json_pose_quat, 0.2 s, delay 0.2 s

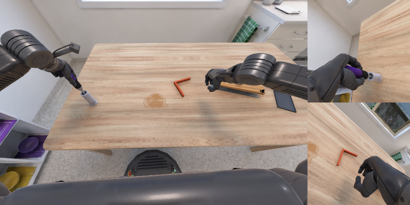R 433 -298 163, 0 0 -100, 100 0 0, 1, tips 17 35 106, 18 59 107, 6 43 74, -10 40 66, -21 39 60. L 480 356 198, -7 2 -100, -88 -48 6, 23, tips 14 -26 124, 23 -64 125, 6 -65 125, -10 -43 56, -22 -42 51. Base. Head -3 53. Camera 105 -4 562, 54 -4 -84, -6 -100 1
{"right": {"position": [0.433, -0.298, 0.163], "rotation": [0.002, -0.708, -0.706, 0.002], "gripper": 0.001, "thumb": [0.017, 0.035, 0.106], "index": [0.018, 0.059, 0.107], "middle": [0.006, 0.043, 0.074], "ring": [-0.010, 0.040, 0.066], "little": [-0.021, 0.039, 0.060]}, "left": {"position": [0.480, 0.356, 0.198], "rotation": [0.011, 0.859, -0.511, -0.036], "gripper": 0.023, "thumb": [0.014, -0.026, 0.124], "index": [0.023, -0.064, 0.125], "middle": [0.006, -0.065, 0.125], "ring": [-0.010, -0.043, 0.056], "little": [-0.022, -0.042, 0.051]}, "base": [0.000, 0.000, 0.000], "head": [-0.059, 0.922]}

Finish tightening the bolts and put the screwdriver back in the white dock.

{"right": {"thumb": [0.018, 0.035, 0.106], "middle": [0.006, 0.043, 0.073], "ring": [-0.010, 0.040, 0.065]}, "left": {"position": [0.480, 0.356, 0.180], "rotation": [0.011, 0.859, -0.510, -0.035], "gripper": 0.007, "thumb": [0.016, -0.051, 0.116], "index": [0.022, -0.054, 0.121], "middle": [0.006, -0.053, 0.120], "ring": [-0.010, -0.042, 0.056], "little": [-0.021, -0.042, 0.051]}}
